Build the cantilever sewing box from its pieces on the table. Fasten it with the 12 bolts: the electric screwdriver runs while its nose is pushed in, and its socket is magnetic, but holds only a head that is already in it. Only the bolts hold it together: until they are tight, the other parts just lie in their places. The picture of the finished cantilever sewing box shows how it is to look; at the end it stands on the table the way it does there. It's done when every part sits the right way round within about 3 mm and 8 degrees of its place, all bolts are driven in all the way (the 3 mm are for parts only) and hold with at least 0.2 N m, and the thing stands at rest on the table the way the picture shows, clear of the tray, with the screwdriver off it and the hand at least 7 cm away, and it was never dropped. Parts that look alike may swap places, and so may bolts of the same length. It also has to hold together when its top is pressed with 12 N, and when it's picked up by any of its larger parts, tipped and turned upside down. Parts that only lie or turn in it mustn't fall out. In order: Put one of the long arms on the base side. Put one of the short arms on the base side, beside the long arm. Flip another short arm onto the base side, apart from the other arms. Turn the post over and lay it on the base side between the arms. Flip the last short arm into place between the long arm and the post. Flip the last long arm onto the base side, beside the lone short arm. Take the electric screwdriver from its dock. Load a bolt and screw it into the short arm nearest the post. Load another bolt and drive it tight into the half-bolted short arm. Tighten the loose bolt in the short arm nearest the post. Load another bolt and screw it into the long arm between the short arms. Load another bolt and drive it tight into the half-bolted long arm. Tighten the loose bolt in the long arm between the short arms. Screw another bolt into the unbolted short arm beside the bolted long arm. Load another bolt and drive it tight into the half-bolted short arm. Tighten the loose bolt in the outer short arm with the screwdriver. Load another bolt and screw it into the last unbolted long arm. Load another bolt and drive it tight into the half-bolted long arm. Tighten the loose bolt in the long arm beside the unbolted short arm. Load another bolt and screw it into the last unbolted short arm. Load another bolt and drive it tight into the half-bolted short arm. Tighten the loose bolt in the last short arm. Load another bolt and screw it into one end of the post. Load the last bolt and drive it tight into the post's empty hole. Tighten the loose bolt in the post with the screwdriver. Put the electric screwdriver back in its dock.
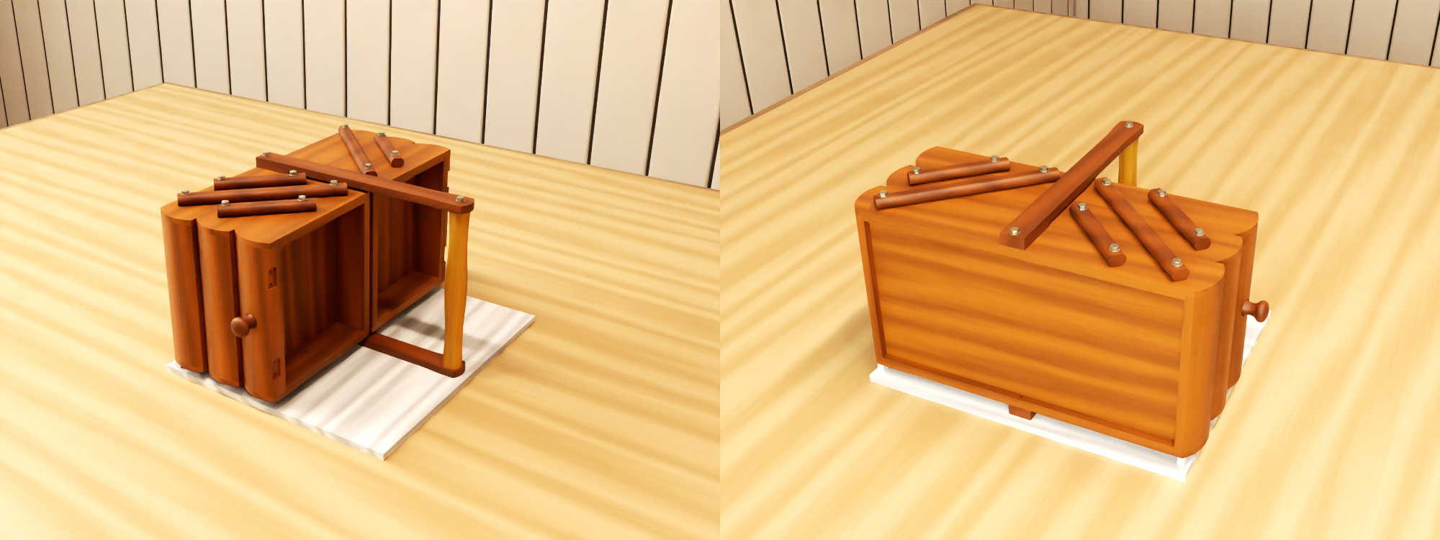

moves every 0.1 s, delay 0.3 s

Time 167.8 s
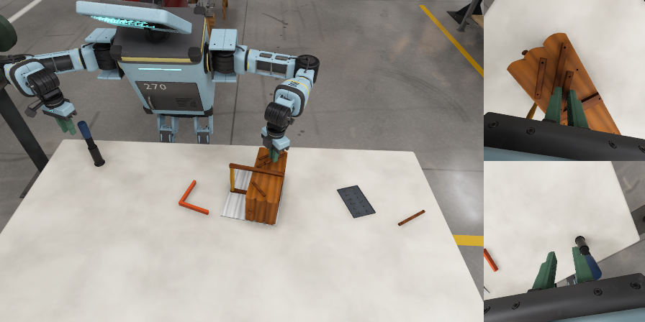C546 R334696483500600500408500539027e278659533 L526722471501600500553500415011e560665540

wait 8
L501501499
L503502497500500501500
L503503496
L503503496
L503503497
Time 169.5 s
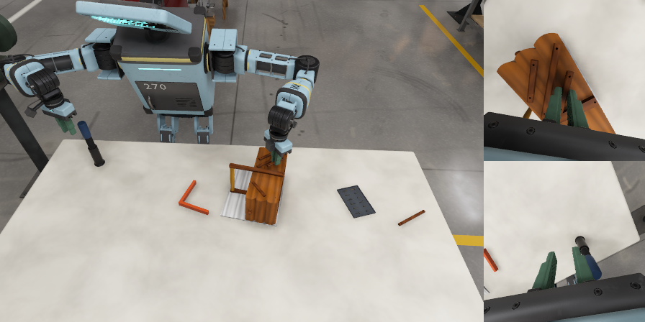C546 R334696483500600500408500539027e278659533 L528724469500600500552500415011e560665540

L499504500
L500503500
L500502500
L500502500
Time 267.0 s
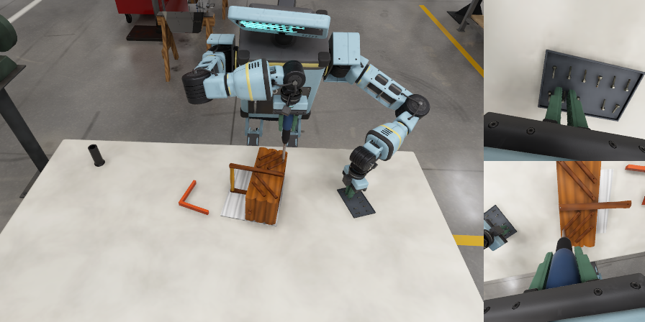C546 R536686473500600500400500505034e460646481 L607765461500600500524500403010e664691510

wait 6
L500500500
L500498500
L500495500
L500490500
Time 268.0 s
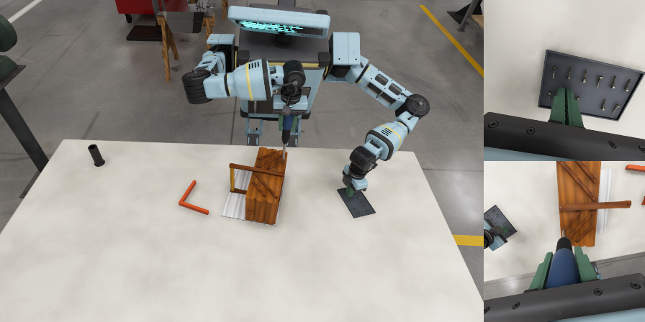C546 R536685473500600500400500505034e460646481 L607765461500600500524500403002e664691510

L500487500
L500491500
hold
hold
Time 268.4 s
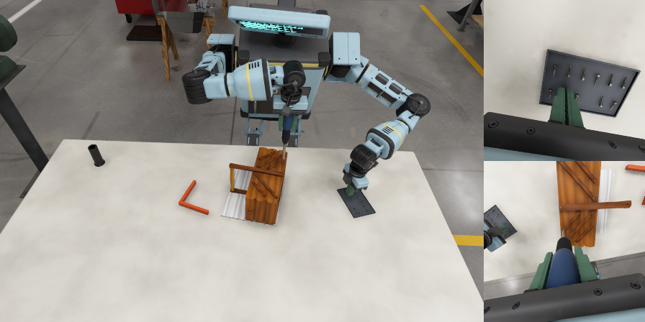C546 R536686473500600500400500505034e460646481 L607762461500600500524500403002e665690510

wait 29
R500498500 L500496500500500501500
R500495500 L500487501500501502500
R500492500 L500480502500502505500
R500490500e501491502 L500478503501505511500
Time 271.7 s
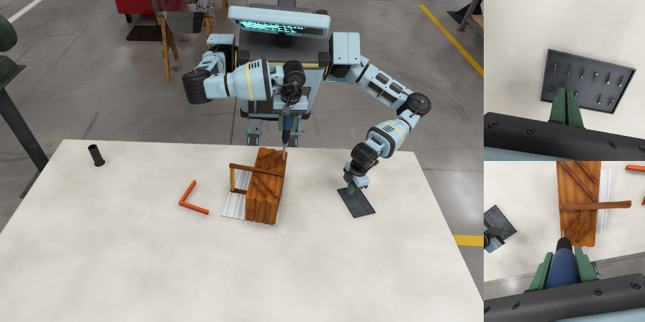C546 R536686473500600500400500505034e460646481 L607760461500600500524500403002e665689510

R503490500e502486503 L500479504501507516500
R509490499500500499500e505485503 L500480504500508517500
R517495497500500495500 L499482503499508517500
R524505495499500488500 L499483502499507517500
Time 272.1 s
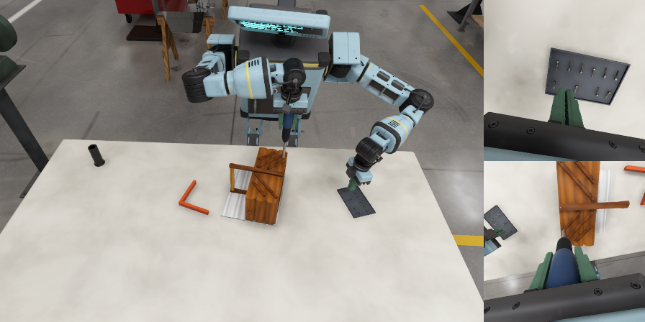C546 R536683473500600500400500505034e461644481 L607753461492600500521502402002e668686513

R527514494499500484500 L499484504499507517500
R526515495499500482500e494529494 L499481503497507517500
R525514496499500481500 L499480503497506517500
R523513496499500480500 L498479504497506516500
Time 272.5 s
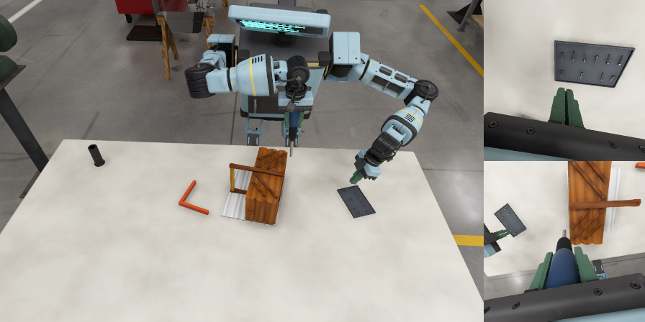C546 R543682472509600500401509505034e463642481 L607745463467594502508505400002e674681521

R522512496499500481500 L496478503497505513500
R522514497499500481500 L493484503499503507500
R523514497499500481500 L493490502500501503500
R523514497499500481500
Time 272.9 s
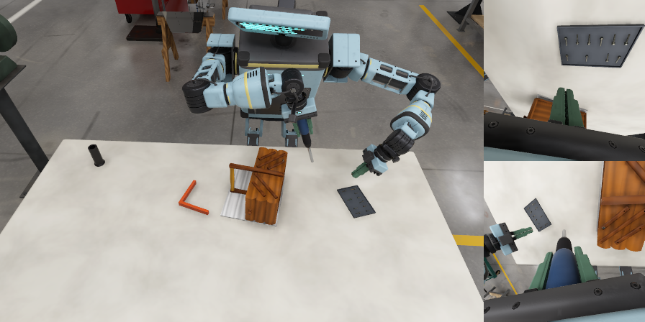C546 R554688470536593498407536505034e459655479 L606736465445584503497501400002e677678528

R523515497499500483500
R521515497499500486500
R518514498499500491500
R514511499e507509501
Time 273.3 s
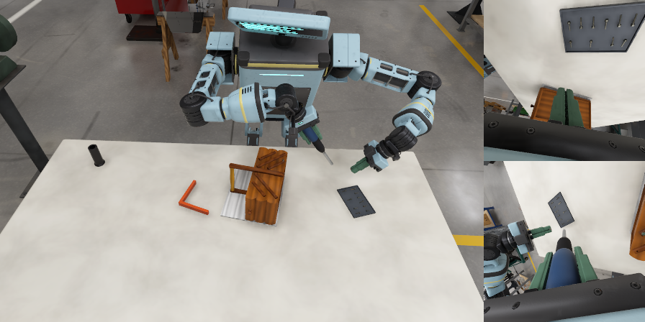C546 R564695468560580497420560504034e456669479 L604732465439580503495500400002e678677529

R510508500500500499500
hold
hold
hold
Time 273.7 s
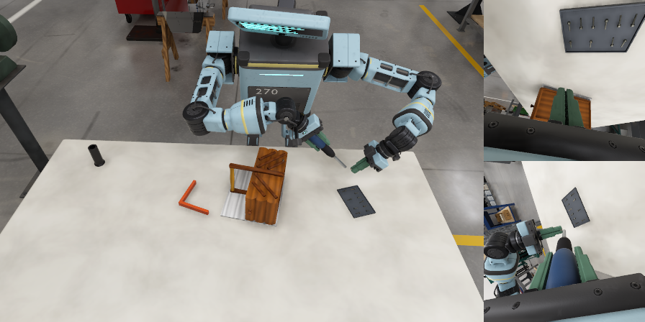C546 R571701467570571496429570504034e458678480 L604732465439580503495500400002e678677529

hold
hold
R500499500500500499500
hold
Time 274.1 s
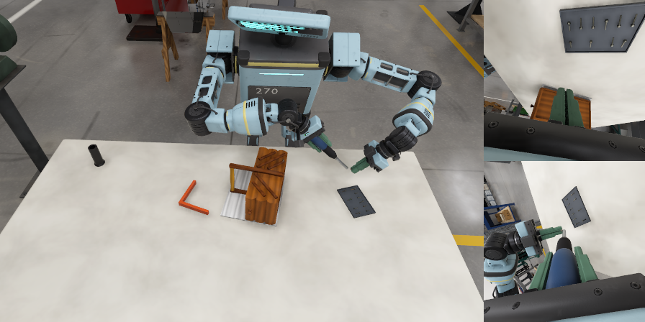C546 R573702467570571496429570504034e459678480 L604732465439580503495500400002e678677529

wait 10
L499500500
L496500500
L494500500
L494499500
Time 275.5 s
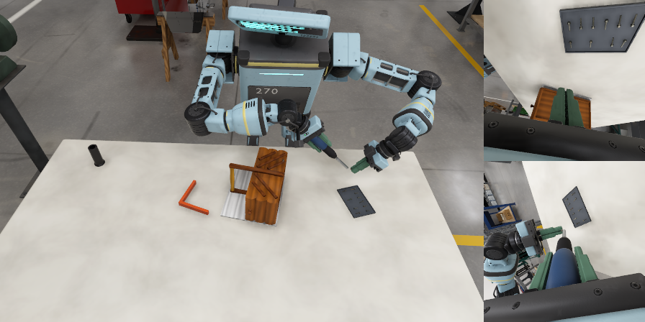C546 R573702467571571496430571504034e459678480 L604732465440580503495500400002e678676529

L494499500
L496497500
L497497500
L497497500
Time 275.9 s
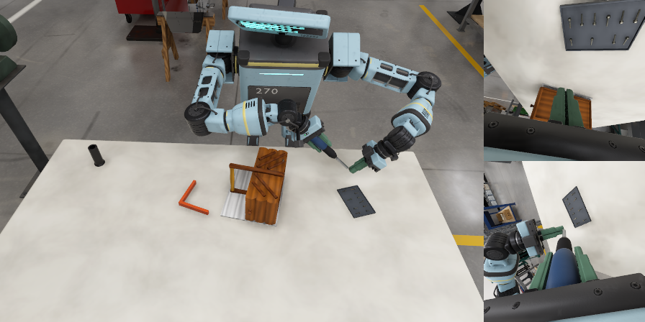C546 R573702467571571496430571504034e459678480 L602732465440580503495500400002e677677528

L497497500
L497497500
L496496500
L496496500
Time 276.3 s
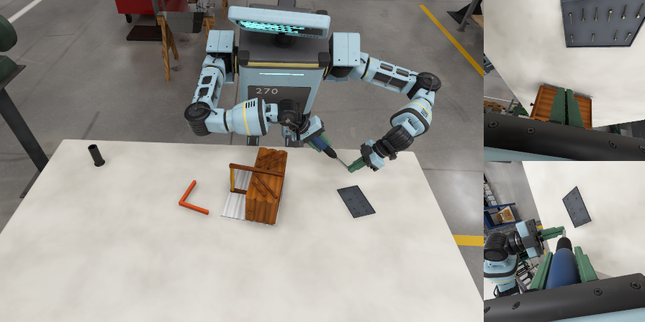C546 R573702467571570496430571504034e459678480 L601731465440580503495500400002e677677527

L495495500
L495495501
L495496501
hold
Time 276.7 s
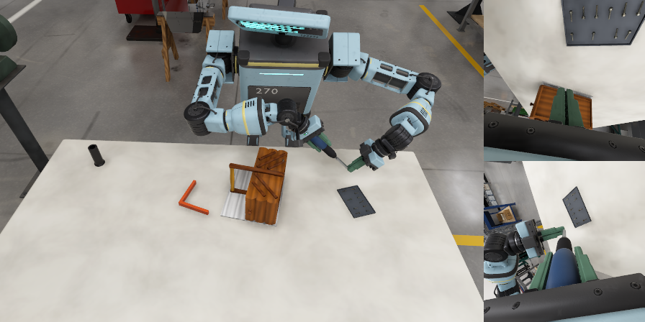C546 R572702467571570496430571504034e458678480 L600730465440580503495500400002e677677527

L499499500
L502502499
L503502499
L502501500
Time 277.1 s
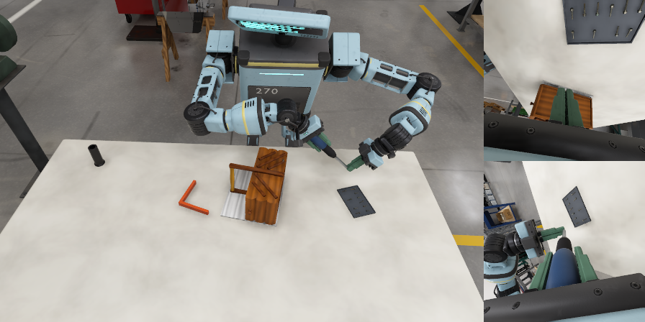C546 R572701467571571496430571504034e458678480 L599729465440580503495500400001e677677527

hold
hold
hold
hold
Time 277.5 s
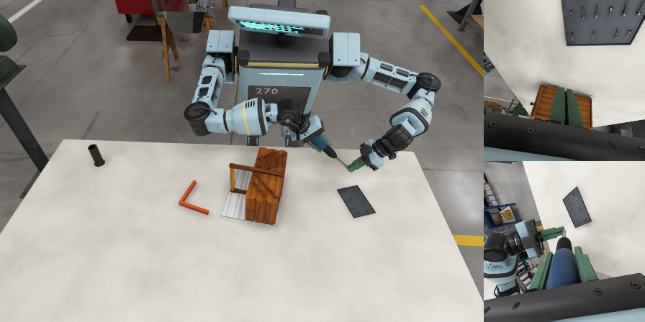C546 R573702467571570496430571504034e459678480 L600730465440580503495500400002e677677527

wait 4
L499500500500500500514
L499500500500500500509
hold
hold
hold
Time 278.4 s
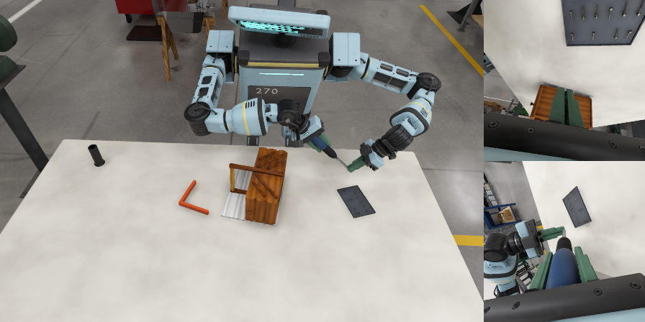C546 R573702467571570496430571504034e459678480 L600730465440580503495500400010e677677527

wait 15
L501500500
L503498500
R498498500 L507497500
R492492501500500501500 L513500500500499498500
